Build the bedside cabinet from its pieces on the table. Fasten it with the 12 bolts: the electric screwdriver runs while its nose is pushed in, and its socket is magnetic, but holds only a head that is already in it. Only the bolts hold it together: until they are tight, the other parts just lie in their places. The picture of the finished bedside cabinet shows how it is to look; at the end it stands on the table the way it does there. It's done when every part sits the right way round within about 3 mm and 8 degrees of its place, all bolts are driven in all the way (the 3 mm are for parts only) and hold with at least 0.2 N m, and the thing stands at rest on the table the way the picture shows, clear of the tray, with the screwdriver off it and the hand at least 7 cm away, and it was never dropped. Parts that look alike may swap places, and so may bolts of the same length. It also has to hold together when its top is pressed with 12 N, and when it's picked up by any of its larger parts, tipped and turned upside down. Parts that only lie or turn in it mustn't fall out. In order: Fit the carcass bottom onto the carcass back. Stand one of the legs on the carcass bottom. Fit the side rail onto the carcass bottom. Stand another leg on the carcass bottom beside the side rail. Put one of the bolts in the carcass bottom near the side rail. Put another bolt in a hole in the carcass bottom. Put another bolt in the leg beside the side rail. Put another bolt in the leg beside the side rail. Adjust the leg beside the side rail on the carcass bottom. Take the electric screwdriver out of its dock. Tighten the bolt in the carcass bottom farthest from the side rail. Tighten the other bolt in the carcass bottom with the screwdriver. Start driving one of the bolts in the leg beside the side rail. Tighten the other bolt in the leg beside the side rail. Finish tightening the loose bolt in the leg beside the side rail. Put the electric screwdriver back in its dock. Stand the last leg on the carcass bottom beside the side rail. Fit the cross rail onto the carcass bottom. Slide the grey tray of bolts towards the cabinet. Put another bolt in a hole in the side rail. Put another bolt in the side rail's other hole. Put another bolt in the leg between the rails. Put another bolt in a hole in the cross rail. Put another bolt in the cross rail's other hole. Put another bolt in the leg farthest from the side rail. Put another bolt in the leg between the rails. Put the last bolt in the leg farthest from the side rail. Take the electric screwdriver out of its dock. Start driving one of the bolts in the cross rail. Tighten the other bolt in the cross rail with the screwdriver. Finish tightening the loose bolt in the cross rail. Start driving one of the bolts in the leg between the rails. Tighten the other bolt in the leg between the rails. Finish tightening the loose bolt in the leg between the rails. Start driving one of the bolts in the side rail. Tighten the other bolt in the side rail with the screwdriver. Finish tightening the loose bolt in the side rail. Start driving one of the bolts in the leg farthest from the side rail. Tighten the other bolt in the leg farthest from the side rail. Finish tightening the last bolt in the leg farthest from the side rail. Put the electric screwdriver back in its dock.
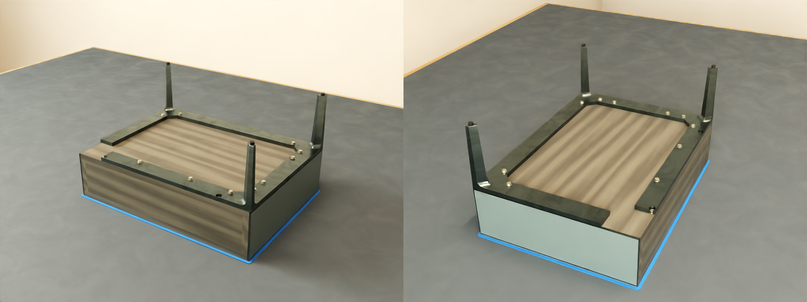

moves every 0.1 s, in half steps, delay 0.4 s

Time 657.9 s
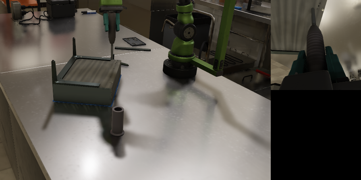C526 R484594577512590458596501529037e549522608

R500498500
hold
hold
hold
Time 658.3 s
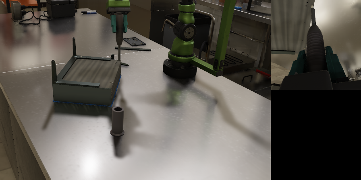C526 R490595575512590458596500529037e557521610

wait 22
R500502502
R500508502
R502512502
R500512500
R500512500
R500512500
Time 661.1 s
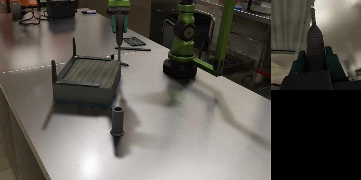C526 R490595575512590458596500529037e556521610

R500514500
R500516500
hold
hold
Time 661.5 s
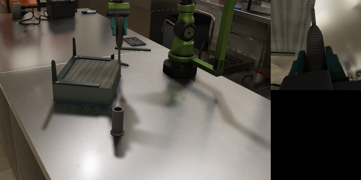C526 R490598575512590458596500529037e556521609

R503512505
R506514501
hold
R502510500
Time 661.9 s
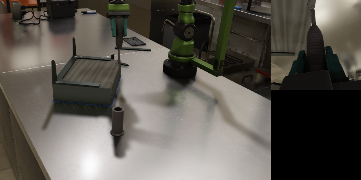C526 R490599575512589457596501529037e555521609

hold
R502512500
hold
hold
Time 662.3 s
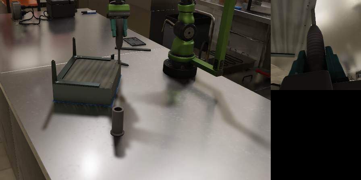C526 R490600575512590458595501530037e555521609

hold
hold
hold
hold
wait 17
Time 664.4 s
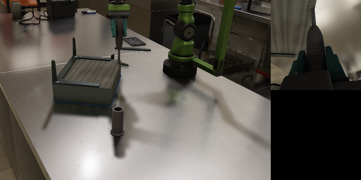C526 R490600575512590458596501529037e555521609

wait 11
R502508500
R502506500
R502498500
R502490500
R502484498
R501474496
R501470484
R497472467
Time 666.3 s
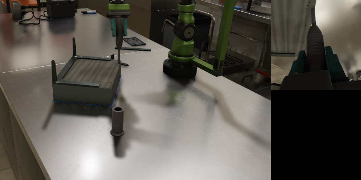C526 R490599575512590458596501529037e555521609

R496478447500498500500
R493482428
R492486414
R492490401500498502500
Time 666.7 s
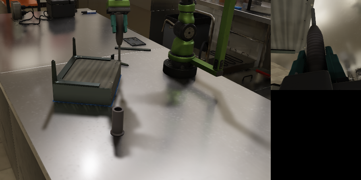C526 R490594573513590458596500529037e556521610

R494492398
R500492399
R502492401
R502492401
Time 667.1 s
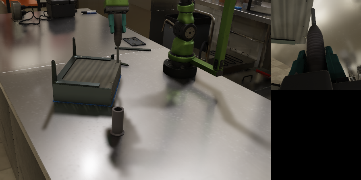C526 R489591557513590459595500530037e553522607

R502492401498502500500
R504494401
R504494399500504500500
R504496397500506500500
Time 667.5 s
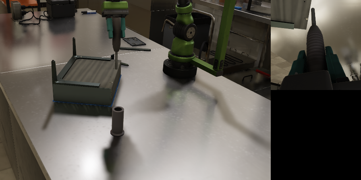C526 R489589535513590459595500531037e547524600

R508496400498508500500
R510498402498508500500
R508498402498510502500
R508500402498514502500
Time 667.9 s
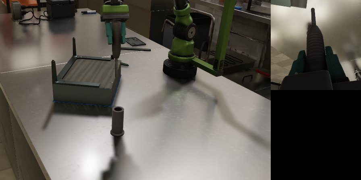C526 R490588513513590459596500529037e541528590

R505502404498516502500
R503506405498518502500
R504506414498518502500
R504506428497518504500
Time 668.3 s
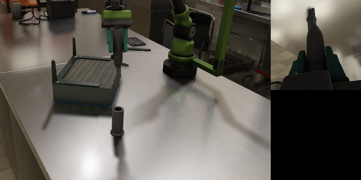C526 R492588492510590457598500522037e537534578

R502504448497514504500
R499502467500510502500
R499500484500506502500
hold
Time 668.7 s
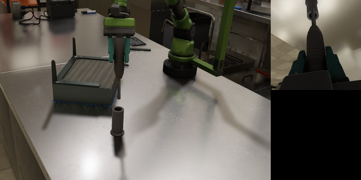C526 R494590472504589456600500510037e535545564

hold
hold
hold
hold
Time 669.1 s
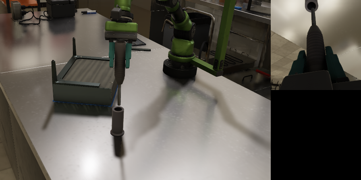C526 R494591466499589455600502503037e535552557

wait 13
R500502500
R500506500
R500516500
R498530502500500502500
R500546502
